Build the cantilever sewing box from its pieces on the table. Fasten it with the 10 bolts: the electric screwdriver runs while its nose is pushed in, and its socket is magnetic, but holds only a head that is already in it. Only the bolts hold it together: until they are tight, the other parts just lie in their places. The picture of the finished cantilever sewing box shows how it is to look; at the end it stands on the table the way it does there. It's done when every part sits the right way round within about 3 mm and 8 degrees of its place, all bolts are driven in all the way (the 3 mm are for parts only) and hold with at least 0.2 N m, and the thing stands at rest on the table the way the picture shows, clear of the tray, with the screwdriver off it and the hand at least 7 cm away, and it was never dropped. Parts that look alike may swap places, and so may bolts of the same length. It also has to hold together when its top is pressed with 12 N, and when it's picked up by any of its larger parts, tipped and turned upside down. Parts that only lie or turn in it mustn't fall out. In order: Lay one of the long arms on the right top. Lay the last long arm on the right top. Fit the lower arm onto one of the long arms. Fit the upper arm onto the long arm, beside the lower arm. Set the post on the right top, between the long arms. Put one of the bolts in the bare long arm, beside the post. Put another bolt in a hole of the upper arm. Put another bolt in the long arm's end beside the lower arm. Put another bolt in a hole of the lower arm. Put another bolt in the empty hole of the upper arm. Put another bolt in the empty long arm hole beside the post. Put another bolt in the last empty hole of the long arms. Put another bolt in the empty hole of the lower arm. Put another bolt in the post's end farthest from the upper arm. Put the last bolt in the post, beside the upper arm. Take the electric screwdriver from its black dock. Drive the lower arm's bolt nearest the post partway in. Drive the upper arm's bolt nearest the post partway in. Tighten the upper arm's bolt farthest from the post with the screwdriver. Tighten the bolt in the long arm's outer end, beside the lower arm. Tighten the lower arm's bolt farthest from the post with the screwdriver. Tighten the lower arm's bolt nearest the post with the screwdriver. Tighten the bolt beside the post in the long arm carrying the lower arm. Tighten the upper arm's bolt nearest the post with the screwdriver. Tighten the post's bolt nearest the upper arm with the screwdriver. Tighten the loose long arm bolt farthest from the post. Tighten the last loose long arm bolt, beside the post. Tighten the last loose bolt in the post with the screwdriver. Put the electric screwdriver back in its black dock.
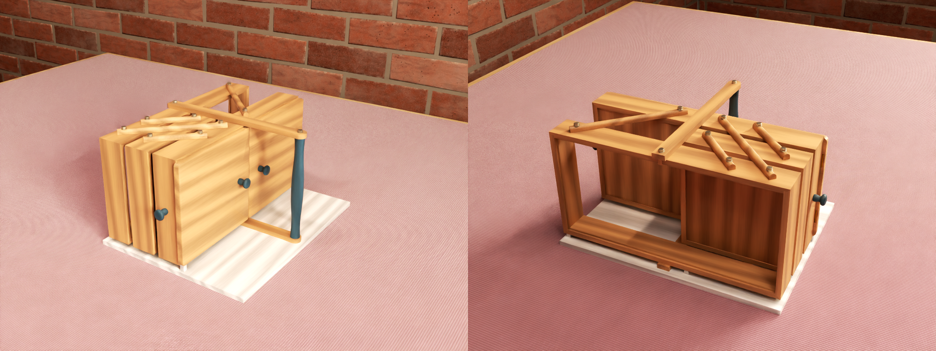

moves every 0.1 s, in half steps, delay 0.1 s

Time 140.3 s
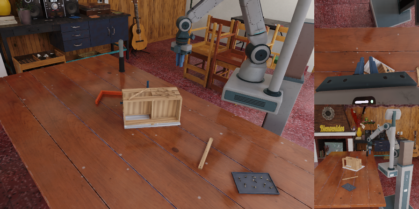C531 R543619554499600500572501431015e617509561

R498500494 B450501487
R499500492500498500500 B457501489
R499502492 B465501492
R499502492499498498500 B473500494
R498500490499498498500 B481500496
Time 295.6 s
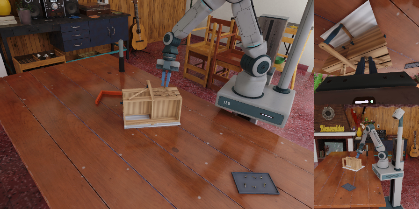C531 R516626506488590459597501475012e583512508

R541472450522482496500
R558490432524480495500
R568500419526478497500
R570504418526480497500
R571506420527480498500
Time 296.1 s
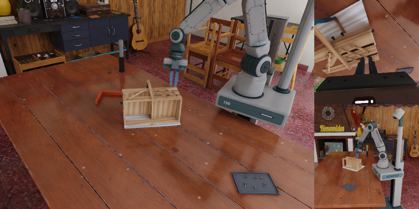C531 R528622491496597477600502491012e598506501

R569512421527478498500
R569518421527478498500
R568524424526480501500
R564528425526480501500e526508443
R562530426527478503500
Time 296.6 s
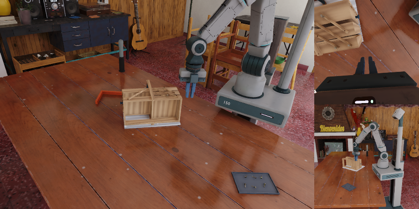C531 R546626472498600499599502510012e607506491

R561532424527478503500
R564530425525480505500
R564532425525480505500
R564532425524480506500
R560534426524480508500
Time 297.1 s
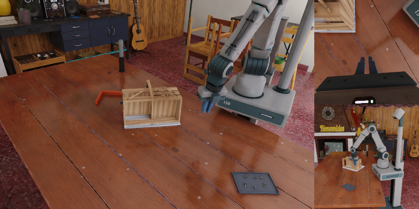C531 R562634452492597522596501529012e614512473

R556534428524480508500
R556536426525478510500
R554534427525478510500e555556420
R558532425523478511500
R561530424522480513500
